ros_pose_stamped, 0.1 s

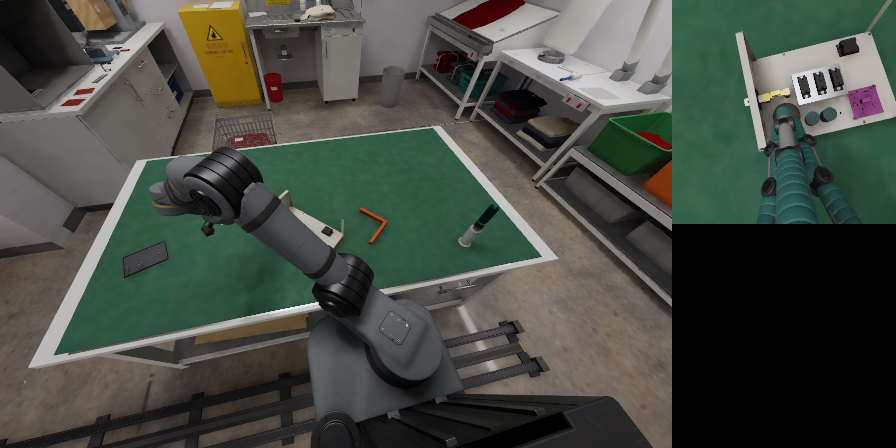R 550 297 171, 41 -44 -80, -36 -88 31, 9. Base. Camera 11 154 771, 58 -13 -80, -22 -98 0
pose: {position: {x: 0.5499, y: 0.2970, z: 0.1711}, orientation: {x: 0.938, y: -0.136, z: 0.249, w: 0.200}}
gripper: {position: 0.0087}
base: {forward: 0.0000, left: 0.0000, turn_left: 0.000}

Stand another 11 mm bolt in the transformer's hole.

pose: {position: {x: 0.5560, y: 0.2874, z: 0.1610}, orientation: {x: 0.896, y: -0.132, z: 0.333, w: 0.263}}
gripper: {position: 0.0060}
base: {forward: -0.0001, left: 0.0001, turn_left: 0.000}
